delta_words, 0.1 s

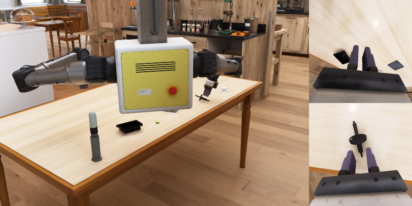R 325 678 2021, -27 96 11, 38 0 92, 28. L -400 506 1690, 0 100 0, 4 0 100, 14. Base. Camera 733, -1 34 94, 100 3 0

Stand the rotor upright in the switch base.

R left 7 down 15 away 1 L right 0 B500500500
